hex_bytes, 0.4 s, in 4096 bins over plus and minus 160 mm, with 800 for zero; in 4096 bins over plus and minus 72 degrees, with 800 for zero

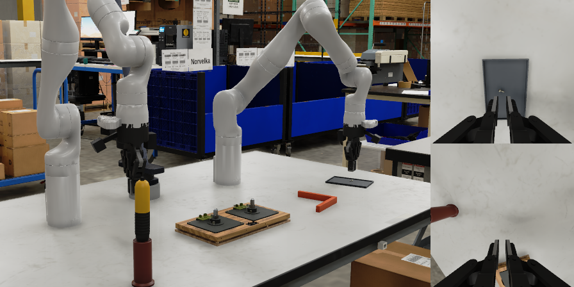R -190 344 1353, 0 100 0, -42 0 91, 11. L 492 447 2062, 0 100 0, -51 0 -86, 13. Camera 1275, 0 18 98, 100 -1 0

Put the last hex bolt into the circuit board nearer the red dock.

801800800800800800DF07F48237E67FE80C51DE0D
